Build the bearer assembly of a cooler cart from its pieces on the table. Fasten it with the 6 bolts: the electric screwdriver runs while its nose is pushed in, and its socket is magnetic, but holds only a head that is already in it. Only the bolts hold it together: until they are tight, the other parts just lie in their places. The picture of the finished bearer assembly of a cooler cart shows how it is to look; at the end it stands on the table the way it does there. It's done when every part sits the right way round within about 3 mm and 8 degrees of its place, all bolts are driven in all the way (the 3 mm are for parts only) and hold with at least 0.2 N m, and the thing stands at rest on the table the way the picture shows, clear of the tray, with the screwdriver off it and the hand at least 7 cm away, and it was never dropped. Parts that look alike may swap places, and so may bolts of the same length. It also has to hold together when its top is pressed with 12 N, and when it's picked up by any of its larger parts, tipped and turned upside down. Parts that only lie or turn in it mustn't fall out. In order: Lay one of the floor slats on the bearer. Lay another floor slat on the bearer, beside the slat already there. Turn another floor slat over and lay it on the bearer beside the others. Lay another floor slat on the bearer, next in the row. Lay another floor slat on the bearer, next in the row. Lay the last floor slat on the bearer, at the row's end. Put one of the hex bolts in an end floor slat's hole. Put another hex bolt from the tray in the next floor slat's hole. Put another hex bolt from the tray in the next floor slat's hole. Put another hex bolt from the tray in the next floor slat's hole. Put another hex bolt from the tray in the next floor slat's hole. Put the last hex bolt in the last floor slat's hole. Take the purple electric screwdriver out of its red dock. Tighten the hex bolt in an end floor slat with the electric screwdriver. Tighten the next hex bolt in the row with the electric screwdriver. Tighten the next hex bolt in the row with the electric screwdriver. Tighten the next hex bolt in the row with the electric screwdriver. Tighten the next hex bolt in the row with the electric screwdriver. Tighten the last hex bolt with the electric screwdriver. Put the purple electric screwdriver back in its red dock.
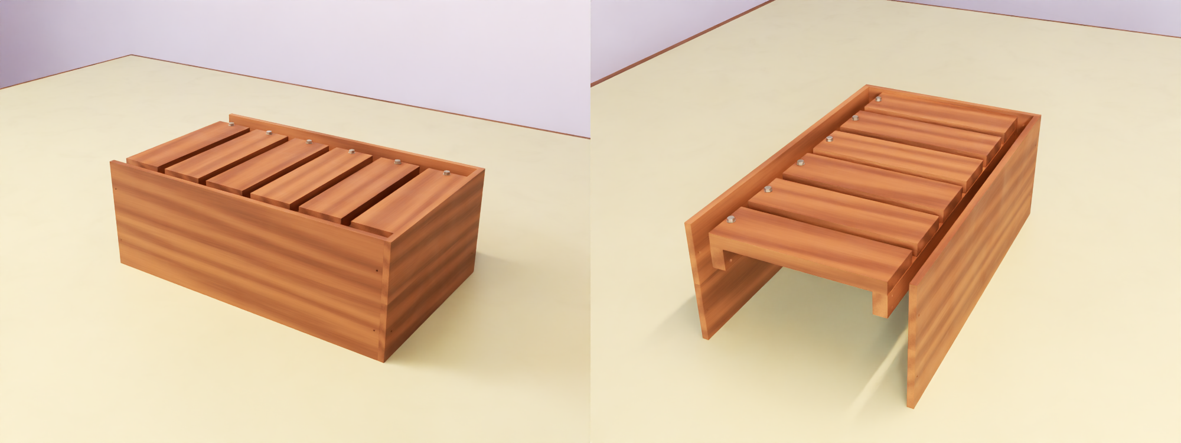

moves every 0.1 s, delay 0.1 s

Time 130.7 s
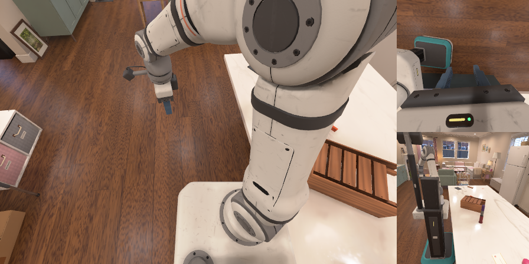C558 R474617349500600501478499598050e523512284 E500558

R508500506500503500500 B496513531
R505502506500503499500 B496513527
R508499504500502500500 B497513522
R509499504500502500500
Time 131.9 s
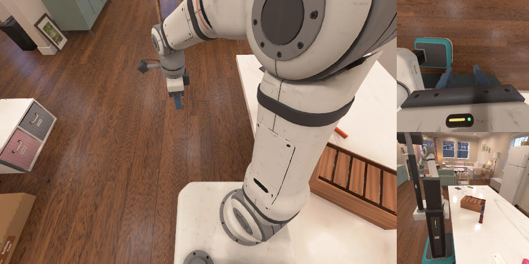C557 R482616354500600501486499599050e524512286 E500558

hold
B500500500
B501500500
B505500500
B510500499
R501501502 B515500498
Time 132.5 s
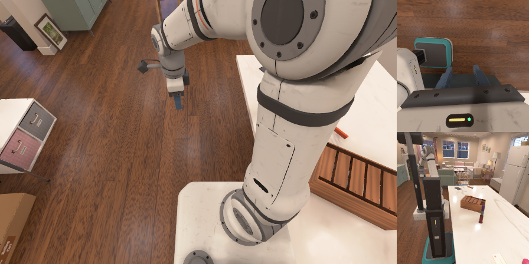C557 R482616355500600501486499599050e524512287 E500558

R502501502 B520500497
R502500501 B525500496
R502500501500501500500 B529499494
R503500502 B533499493
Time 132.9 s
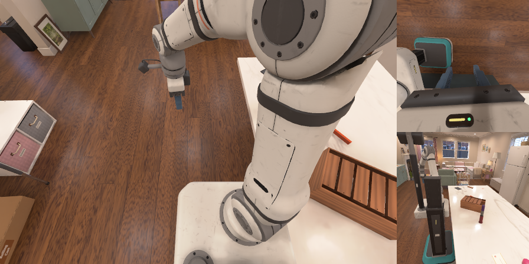C557 R482616355500600501486499599050e524512286 E500558

R503500502 B538499492
B542499491
R502500502500501500500 B545498490
R503500501 B548498489
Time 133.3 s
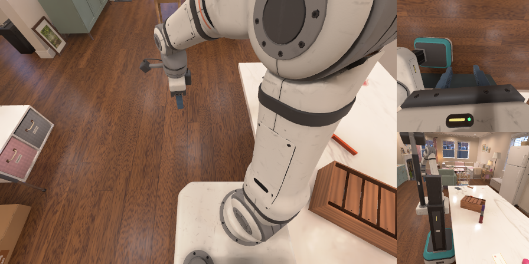C557 R483617355500600501487499599050e525512289 E500558

R503500501 B550498489
B552497490
B554497490
B556497492
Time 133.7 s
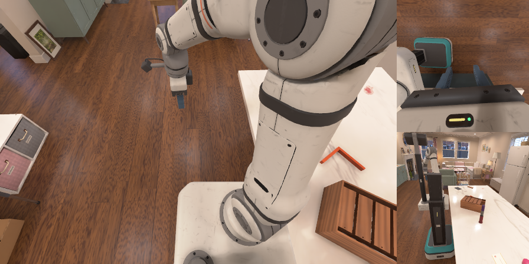C557 R484617356500600501488499599050e525512286 E500558

R499500499 B556497494
R498500499500499500500 B555497496
R497499497 B555497498
R497500498500499500500 B555497500
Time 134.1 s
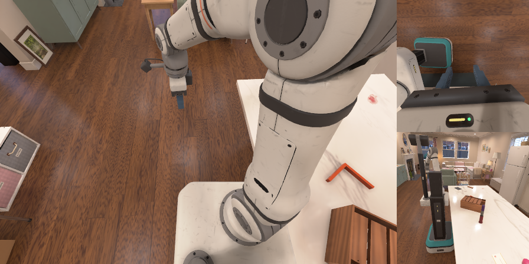C557 R484617355500600501488499599050e525512286 E500558

R497501499 B553497502
R497500498 B551497503
R498499497500499500500 B548497503
R498499498 B545497504
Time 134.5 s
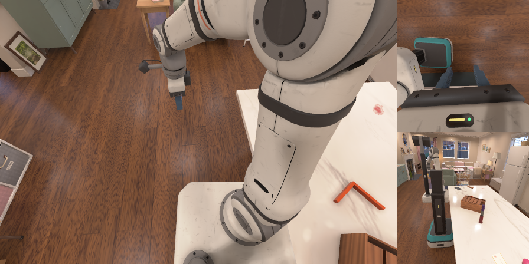C557 R482617354500600501487499599050e525512285 E500558

B543497505
R498499498 B539497506
B535497507
R498499498 B531497508
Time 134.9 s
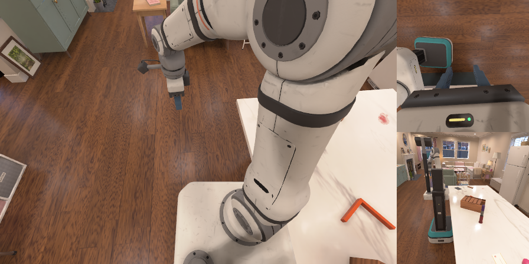C558 R482617354500600501486499599050e524512285 E500558

R498500498500499500500 B526497509
B522497509
B517498509
B512498508
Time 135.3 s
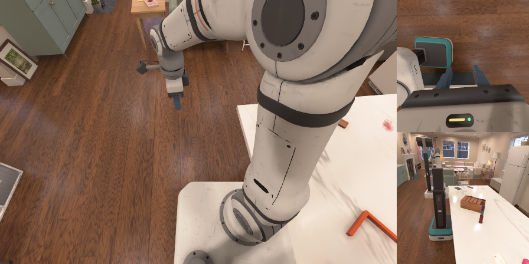C557 R481617354500600501485499599050e524512286 E500558

R499499499
hold
R500499499
R501500500
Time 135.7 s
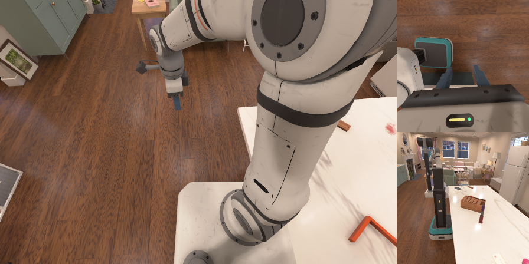C557 R481617354500600501485499599050e524512285 E500558

R502500502
R501500501500501500500
hold
R500500500
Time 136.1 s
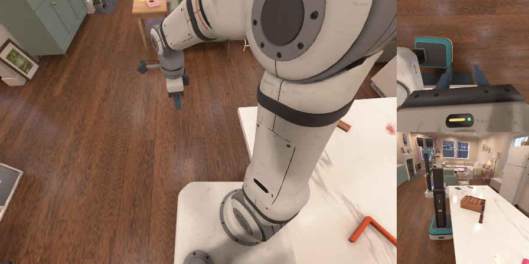C557 R481616354500600501485499599050e524512286 E500558

R501500500
hold
hold
B500500499
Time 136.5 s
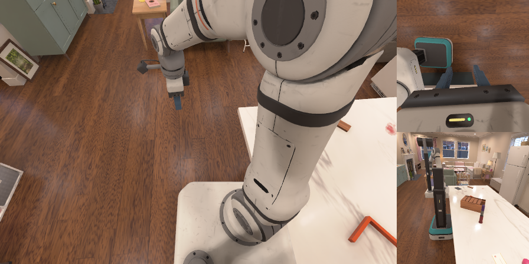C557 R481616354500600501486499599050e524512286 E500558

R501500501 B500500496
R504500502500501500500 B500500489
R508500504500502500500 B500500479
R513500506500504500500 B500500467
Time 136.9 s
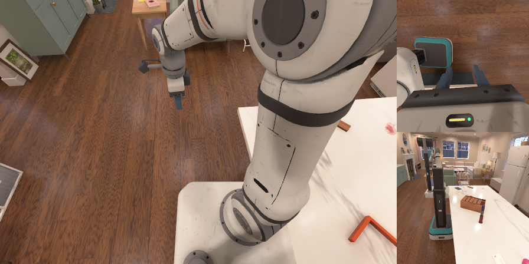C557 R483616355500600501487499599050e525512286 E500558

R517500509500505500500 B500500456
R519500509500505500500 B499500447
R518500508500505500500 B499499438
R517500507500504500500 B499499430
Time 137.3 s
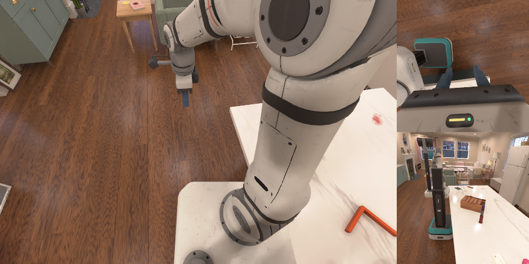C557 R490617358500600501494499600050e527512287 E500558

R517500506500504500500 B499498420
R518500506500504500500 B500498411
R518500506500504500500 B500497402
R518500506500504499500 B500496396
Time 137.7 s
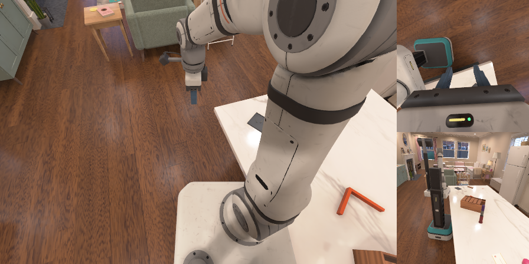C557 R497616361499600501500499600050e527512287 E500558

R516500505500504499500 B499496389
R514500503500503500500 B499495384
R513500502500503500500 B501492381
R513500503 B502492378
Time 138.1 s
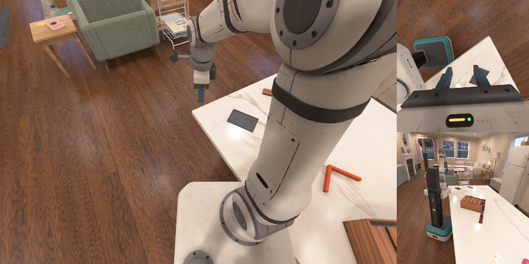C557 R504616363500600501505500600050e529512287 E500558

R509500503500502500500 B500494374
R504499499 B502491374
R505500501 B504487380
R503502502 B500492385
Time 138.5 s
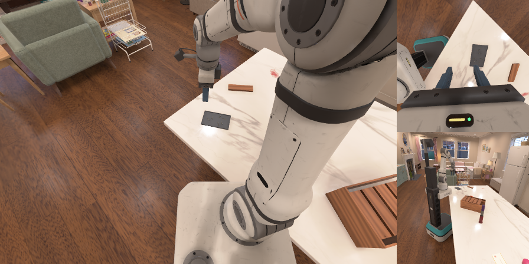C558 R506617363499600500507500600050e529512285 E500558

R490499494501499499500 B500490386
R492499495501497500500 B504483403
R497502502499496501500 B501487413
R480499491500496499500 B499489412
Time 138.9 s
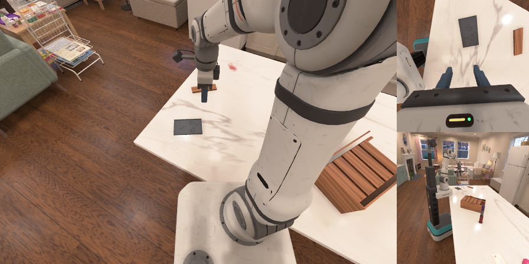C558 R504618362499600500504500600050e527512284 E500558

R484498493501497499500 B499482420
R500502502500498501500 B498482422
R497500497500498500500 B496483418
R496498494 B498479426
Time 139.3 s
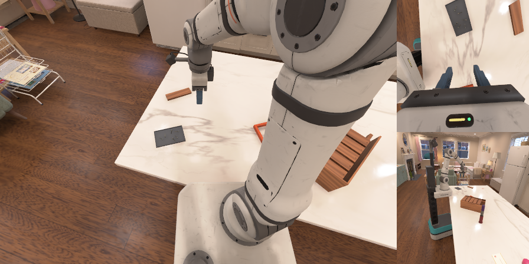C557 R501617361500600501500499600050e529511286 E500558

R502501501500499500500 B497478434
R495500497500498500500 B495480435
R489498493500497500500 B496477441
R495500498 B496475450
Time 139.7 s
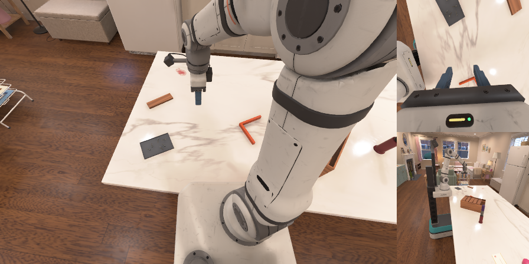C557 R499616359500600501497499600050e530511286 E500558

R493501497500497500500 B495476455
R487499492 B496475462
R489500495500496500500 B497474473
R490501496499496501500
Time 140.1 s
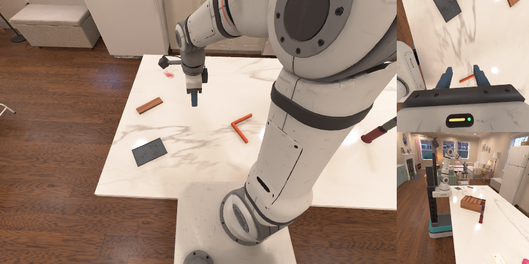C557 R496616358500600501494499600050e529511285 E500558

R486500493500496500500
R489499493500497500500
R493500497500498500500
R495500498
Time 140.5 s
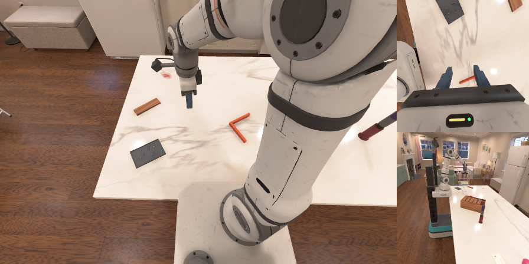C557 R491617355500600500488500599050e528511284 E500558

R496500498500499500500
R498499497
hold
R499500499
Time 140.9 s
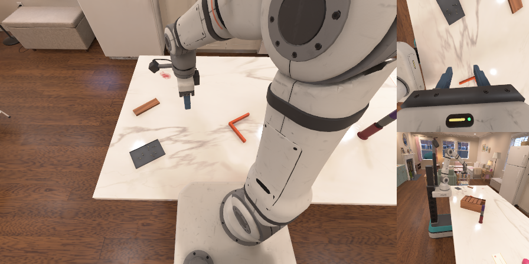C557 R489616355500600501487499599050e527511284 E500558

R499500500500499500500
R500500500500500500500 B500500500
hold
hold
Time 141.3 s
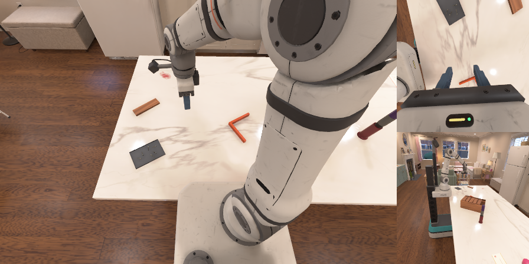C557 R489617355500600500487500599050e527511284 E500558

hold
hold
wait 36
R499499501
R497498502500499500500
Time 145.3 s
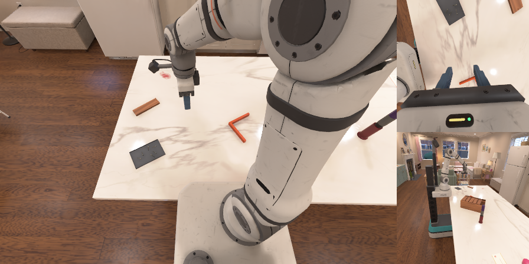C557 R489617355500600501487499599050e527511284 E500558

R492499506500498500505
R486502512500497500500
R478507519500495500503
R471513525500494500500
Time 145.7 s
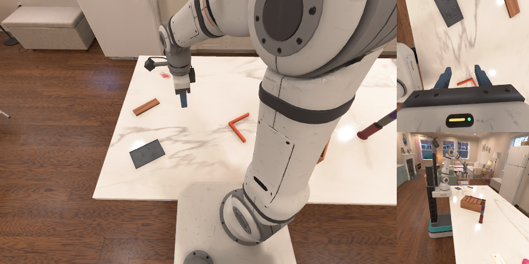C557 R485617358500600500484500599055e525512287 E500558

R466520528500493500500
R464526530500492500500
R463529531501492501503
R464531530501492501500
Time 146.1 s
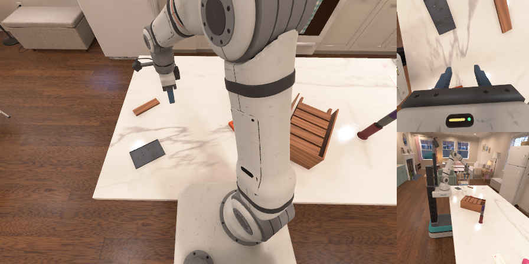C557 R469628372500600500472500596053e511521305 E500558

R465532529501492501504
R466533529500492501500
R466533529500492500500
R467534528501492500500
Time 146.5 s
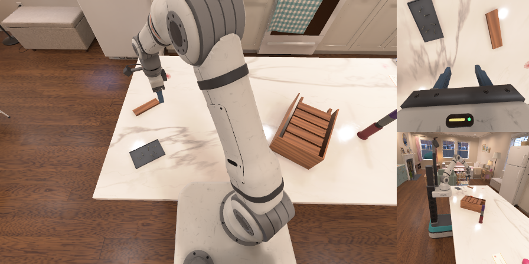C557 R454641384500600500461500592057e499535320 E500558

R467536527501492501500
R468536527501492501500
R469536527501492501504
R471534525501493501500
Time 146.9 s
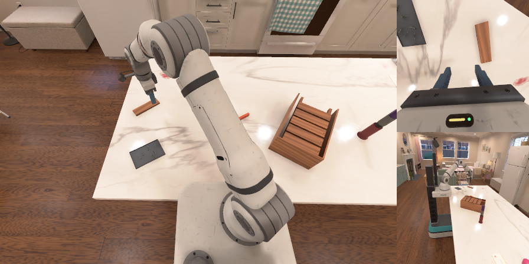C557 R442655394500600500451500587057e491548328 E500558

R475532522501494501500
R479530519500494500497
R482528516500495500500
R485525513501496501500
